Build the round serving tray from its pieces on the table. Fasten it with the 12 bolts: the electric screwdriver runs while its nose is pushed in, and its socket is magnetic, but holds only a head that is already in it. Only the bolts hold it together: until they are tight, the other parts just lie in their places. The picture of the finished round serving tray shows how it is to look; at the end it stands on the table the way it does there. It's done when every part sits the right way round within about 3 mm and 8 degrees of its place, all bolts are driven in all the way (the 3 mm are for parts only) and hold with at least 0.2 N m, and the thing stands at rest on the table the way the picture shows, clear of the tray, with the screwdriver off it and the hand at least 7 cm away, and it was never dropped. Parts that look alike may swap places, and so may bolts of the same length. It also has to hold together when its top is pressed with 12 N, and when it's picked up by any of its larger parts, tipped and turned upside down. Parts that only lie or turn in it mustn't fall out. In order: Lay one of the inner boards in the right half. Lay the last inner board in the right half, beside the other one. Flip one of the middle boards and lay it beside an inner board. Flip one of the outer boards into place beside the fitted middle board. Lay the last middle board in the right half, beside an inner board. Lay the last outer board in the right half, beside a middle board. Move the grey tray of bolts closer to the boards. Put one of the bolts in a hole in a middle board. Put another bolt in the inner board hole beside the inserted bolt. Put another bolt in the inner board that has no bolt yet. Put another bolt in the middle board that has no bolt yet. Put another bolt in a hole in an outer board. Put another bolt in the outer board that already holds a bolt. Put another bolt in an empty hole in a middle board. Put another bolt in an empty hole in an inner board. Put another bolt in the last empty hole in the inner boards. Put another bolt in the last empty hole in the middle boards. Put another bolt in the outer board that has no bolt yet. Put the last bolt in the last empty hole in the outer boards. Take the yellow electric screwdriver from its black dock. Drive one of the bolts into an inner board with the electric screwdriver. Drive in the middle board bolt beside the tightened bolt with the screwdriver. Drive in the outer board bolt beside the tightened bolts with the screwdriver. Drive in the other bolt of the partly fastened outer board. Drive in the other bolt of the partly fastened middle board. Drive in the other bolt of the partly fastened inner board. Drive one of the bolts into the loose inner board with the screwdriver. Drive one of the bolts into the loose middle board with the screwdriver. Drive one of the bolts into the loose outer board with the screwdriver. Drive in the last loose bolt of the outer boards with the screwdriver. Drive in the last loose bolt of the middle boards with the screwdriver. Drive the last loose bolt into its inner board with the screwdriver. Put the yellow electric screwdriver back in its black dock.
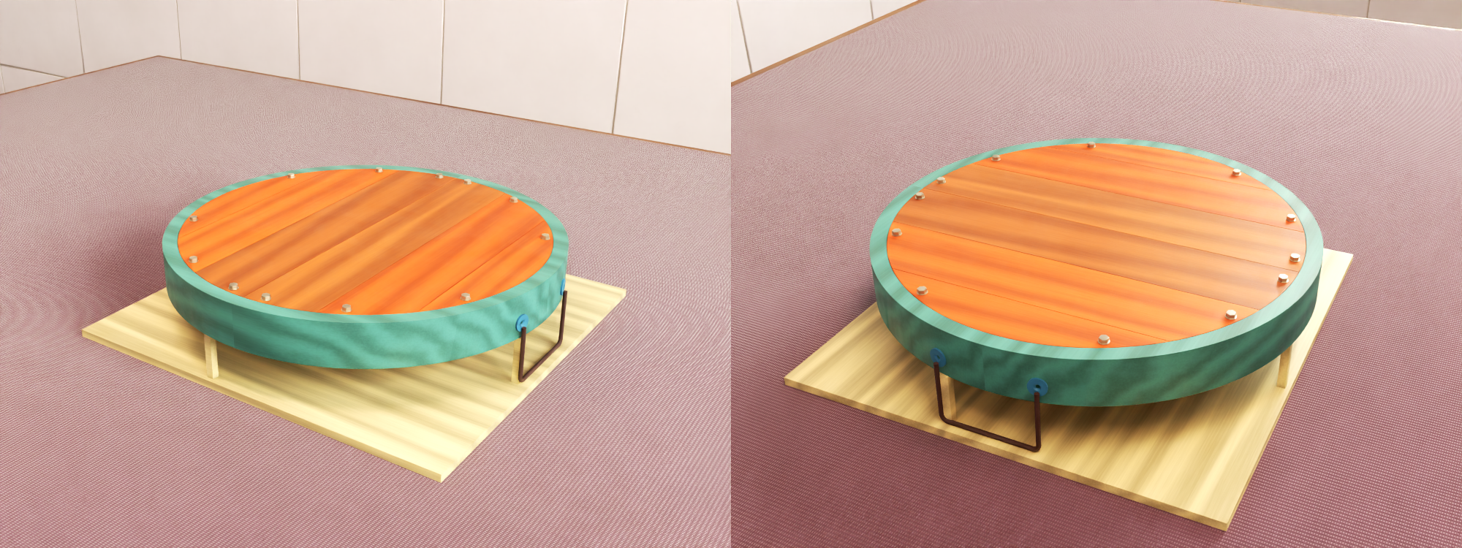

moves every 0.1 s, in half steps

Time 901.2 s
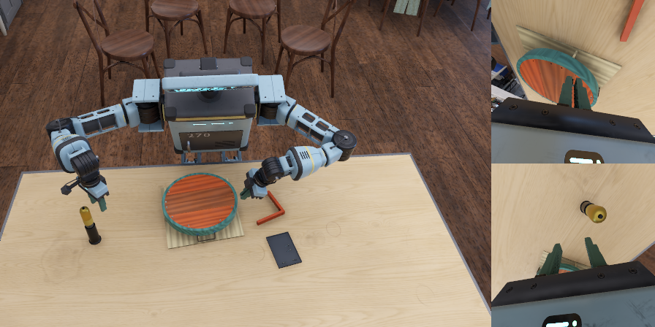C546 R375817501500600501423500564044e333785561 L503846539450586511517521404006e599799566

L485502513487534499500
L487502514487534499500
L487504514485534500500
L487506512485534500500e487498483
L489506512487534499500
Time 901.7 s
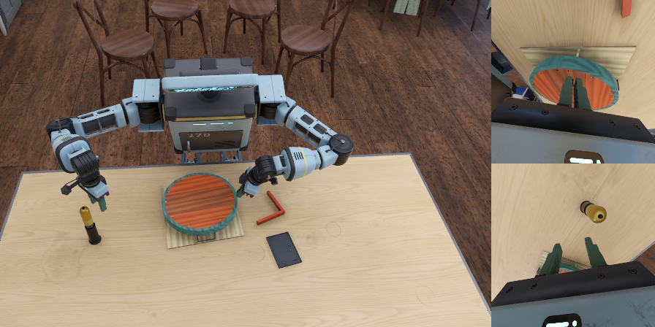C546 R375817501500600501423500564044e333785561 L499847543455588515484508402006e596800562

L488504510488532501500
L490504509490530501500
L492504509492528500500
L493506506492524500500
L495512505494516500500
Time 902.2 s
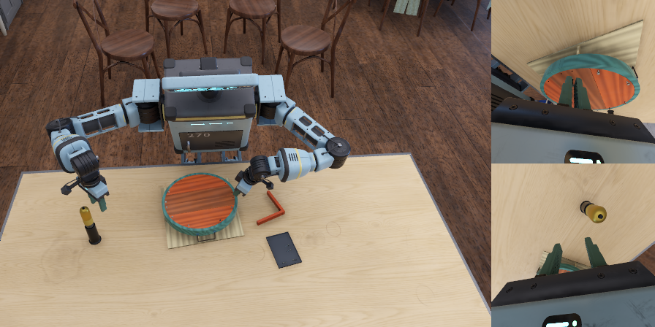C546 R375817501500600501423500564044e333785561 L496848545459589518458499409006e592801558

L494522508496508501500
L494526508498504501500
L497522503
L498514501
hold
